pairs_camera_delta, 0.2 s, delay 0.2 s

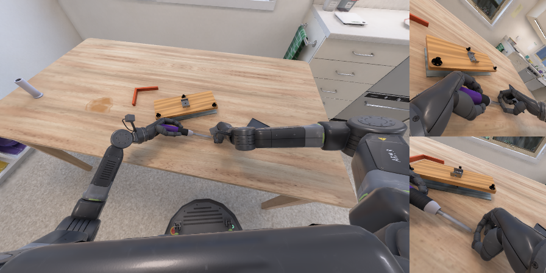R 47 7 656, -38 48 79, 3 -85 53, 0, tips 19 39 106, 20 51 108, 7 44 67, -10 42 59, -21 41 54. L -112 -28 608, 94 24 22, -3 73 -68, 23, tips 15 -26 124, 23 -62 125, 7 -65 126, -10 -43 56, -22 -42 51. Base. Head -3 53. Camera 557, 1 -53 -85

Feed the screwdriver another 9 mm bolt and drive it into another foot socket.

R: position x=+0 y=+2 z=+2 rotation rx=+0.4 ry=+0.0 rz=+0.0 thumb thumb_x=+0 thumb_y=+3 thumb_z=-2 index index_x=+0 index_y=-3 index_z=-2 middle middle_x=+0 middle_y=+0 middle_z=+0 ring ring_x=+0 ring_y=-1 ring_z=+1 little little_x=+0 little_y=+0 little_z=+0 | L: position x=+1 y=+3 z=+4 grip=-15 thumb thumb_x=+2 thumb_y=-23 thumb_z=-7 index index_x=-2 index_y=+10 index_z=-3 middle middle_x=+0 middle_y=+12 middle_z=-4 ring ring_x=+0 ring_y=+0 ring_z=+0 little little_x=+1 little_y=+1 little_z=+0 | base forward=+0 left=+0 turn_left=+0.0
